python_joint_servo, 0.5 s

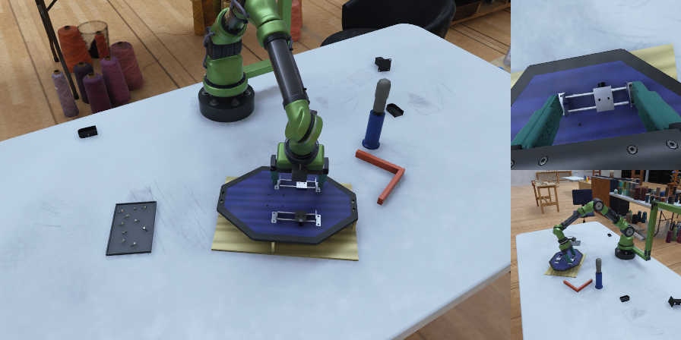R joints 7 43 -3 80 -16 90 -6, 437 -36 74, -29 20 -94, 57 82 0, 92. Camera 1015 -469 768, -64 36 -68, 49 87 -1
arm.servo_j([0.125, 0.748, -0.047, 1.403, -0.283, 1.573, -0.104])
arm.gripper.move(0.092)

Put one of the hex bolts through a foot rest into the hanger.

arm.servo_j([0.131, 0.725, -0.051, 1.328, -0.342, 1.701, -0.149])
